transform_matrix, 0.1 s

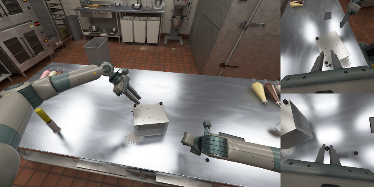R 469 -190 94, 44 11 -89, -24 -94 -23, 18. L 622 101 227, 0 -62 -78, -100 0 0, 30. Camera 137 13 752, 71 11 -69, 15 -99 0
right matrix: 0.867 -0.237 0.438 0.469 -0.313 -0.944 0.107 -0.190 0.388 -0.230 -0.892 0.094; gripper: 0.018
left matrix: -0.004 -1.000 0.001 0.622 -0.782 0.002 -0.624 0.101 0.624 -0.003 -0.782 0.227; gripper: 0.030

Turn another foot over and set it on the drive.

right matrix: 0.865 -0.204 0.458 0.480 -0.366 -0.881 0.299 -0.167 0.342 -0.427 -0.837 0.128; gripper: 0.010
left matrix: -0.001 -1.000 -0.001 0.608 -0.633 0.002 -0.774 0.085 0.774 0.000 -0.633 0.250
